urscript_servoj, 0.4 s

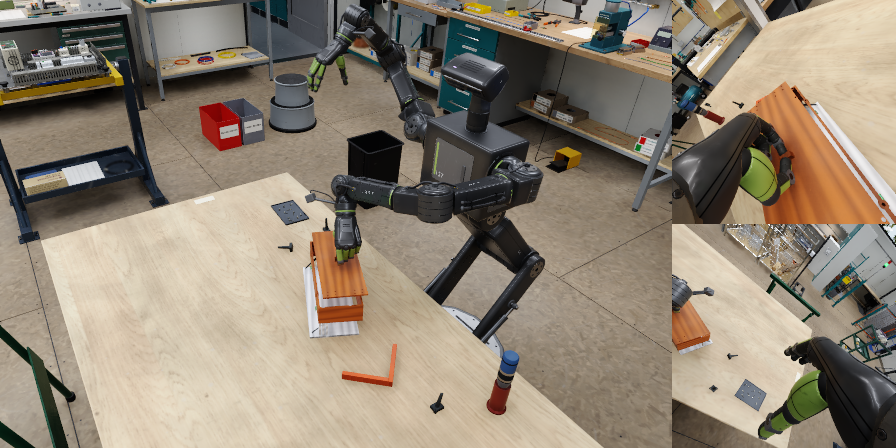R joints 24 122 22 101 122 -90 21, 309 -383 521, 0 0 -100, 100 0 0, 96, tips 15 -12 123, 21 106 124, 4 106 125, -13 107 122, -28 104 102. L joints 95 0 -103 77 73 -104 139, 514 6 142, 2 -4 -100, -45 -89 2, 0, tips 18 -37 107, 19 -53 109, 6 -45 63, -11 -43 56, -21 -42 51. Torso joints 374. Base. Camera 1194 1019 1103, -45 -69 -56, -84 54 2
servoj([0.4197, 2.1374, 0.3766, 1.7601, 2.1305, -1.5640, 0.3593]) # right
rq_move(0) # right
set_thumb([0.015, -0.012, 0.123]) # right
set_index([0.021, 0.106, 0.124]) # right
set_middle([0.004, 0.106, 0.125]) # right
set_ring([-0.013, 0.107, 0.122]) # right
set_little([-0.028, 0.104, 0.102]) # right
servoj([1.6607, 0.0086, -1.8005, 1.3472, 1.2770, -1.8121, 2.4177]) # left
rq_move(255) # left
set_thumb([0.018, -0.037, 0.107]) # left
set_index([0.019, -0.053, 0.109]) # left
set_middle([0.006, -0.045, 0.063]) # left
set_ring([-0.011, -0.043, 0.056]) # left
set_little([-0.021, -0.042, 0.051]) # left
set_torso([0.374])
set_base([0.000, 0.000, 0.0000])

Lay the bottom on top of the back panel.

servoj([0.4200, 2.1379, 0.3772, 1.7577, 2.1318, -1.5661, 0.3583]) # right
servoj([1.6407, 0.0162, -1.8187, 1.3106, 1.2404, -1.7731, 2.3728]) # left
set_thumb([0.022, -0.062, 0.088]) # left
set_index([0.024, -0.031, 0.090]) # left
set_base([0.000, 0.000, 0.0001])
